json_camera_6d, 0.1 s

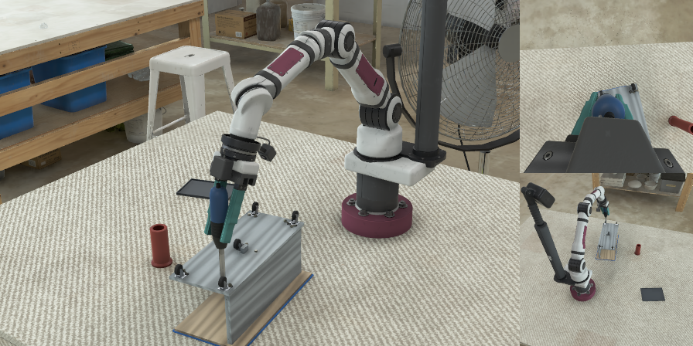R -73 105 1366, -25 96 14, -68 -28 67, 32. Camera 887, -3 -91 -41
{"arm": {"position": [-0.073, 0.105, 1.366], "rotation": [-0.686, -0.067, -0.724, -0.684, -0.277, 0.674], "gripper": 0.032}}

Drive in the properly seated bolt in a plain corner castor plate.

{"arm": {"position": [-0.073, 0.107, 1.367], "rotation": [-0.687, -0.066, -0.723, -0.684, -0.277, 0.675], "gripper": 0.023}}
